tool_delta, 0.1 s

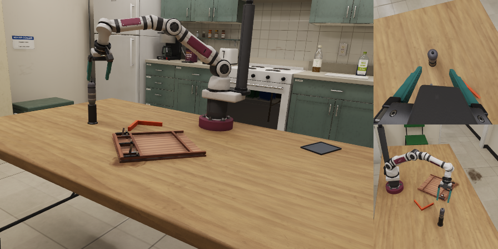R -391 178 1390, -25 88 41, 84 -1 54, 72. Camera 406, 1 26 96, 100 -5 0

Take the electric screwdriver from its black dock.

R548493498504505495504
